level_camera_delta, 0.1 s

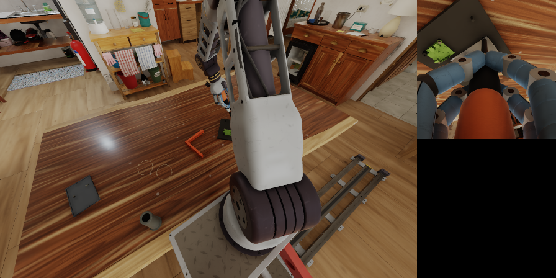R 100 466 644, 44 89 -9, 62 -23 75, 0, tips 19 -7 145, 18 5 146, -18 7 146, -18 -11 145. Base. Head -34 50. Camera 1367, 0 77 64, 100 0 0

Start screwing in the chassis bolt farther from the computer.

R500501500500500500501t499509496i500485491m500484491r500515493 B500500500
